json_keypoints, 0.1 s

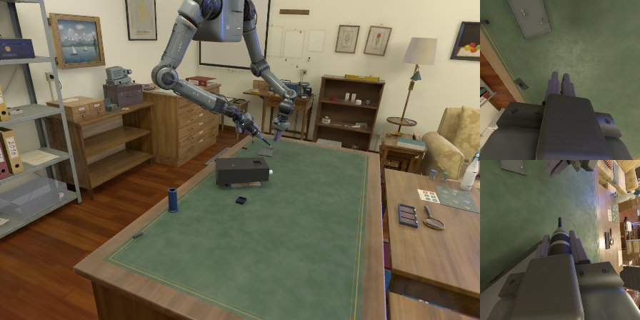R 243 -1 259, 50 58 -65, 75 9 66, 37. L 299 242 155, -16 -3 -99, 94 -32 -14, 10. Base. Camera 742 -1447 750, -34 85 -40, 92 39 5
{"right": {"points": [183.3, -69.9, 336.2, 221.9, -3.3, 239.9, 264.3, 2.0, 277.2]}, "left": {"points": [318.5, 245.2, 273.5, 313.0, 236.9, 153.0, 285.2, 246.3, 157.3]}, "base": [0.0, 0.0, 0.000]}

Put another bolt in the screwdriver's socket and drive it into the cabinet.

{"right": {"points": [198.0, -93.0, 368.2, 225.6, -44.4, 259.4, 266.9, -40.3, 282.0]}, "left": {"points": [287.1, 273.5, 252.1, 286.1, 270.6, 131.2, 256.6, 273.3, 135.1]}, "base": [0.0, -0.2, 0.000]}
